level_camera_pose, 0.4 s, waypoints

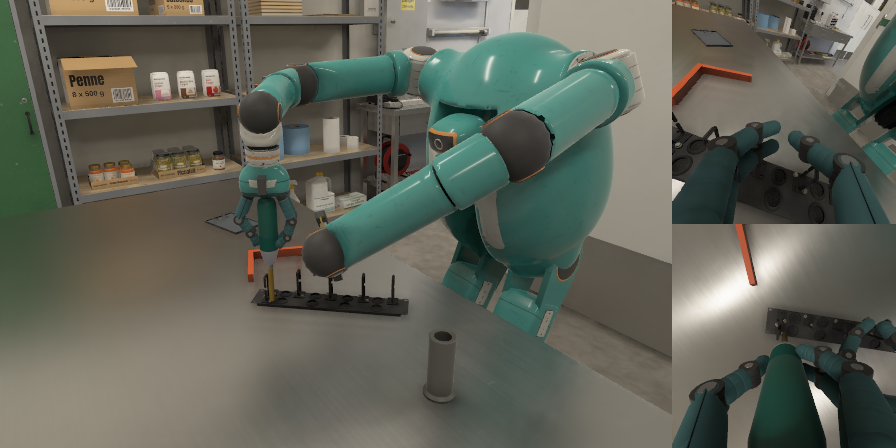R -135 353 847, -2 100 3, 100 2 3, 26, tips 0 -22 145, 12 20 146, -12 22 146. L -3 411 868, 8 47 88, 97 -23 4, 8, tips 0 13 146, 12 -12 147, -12 -13 147. Base. Camera 1259, -1 36 93, 100 2 0
R466588462498600503600502503026t500500500i500500500m500500500 L499603467508547588597477504008t500500500i500500500m500500500 B500500500

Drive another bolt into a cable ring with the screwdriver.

R466591462498600503600502503011t500527487i500479491m500477491 L499604467508547588597477504008
